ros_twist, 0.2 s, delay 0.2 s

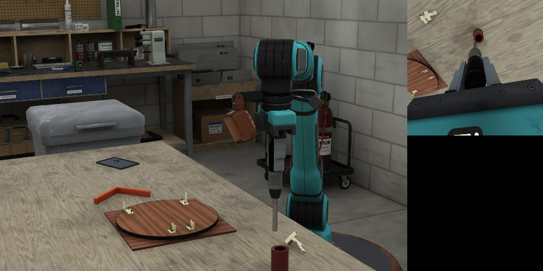R 575 642 286, 0 0 -100, 18 98 0, 31. Camera 1220 1724 644, -39 -89 -23, -91 41 -2

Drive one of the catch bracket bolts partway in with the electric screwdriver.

twist: {linear: {x: 0.032, y: -0.217, z: -0.003}, angular: {x: 0.00, y: 0.00, z: 0.00}}
gripper: {position: 0.000}
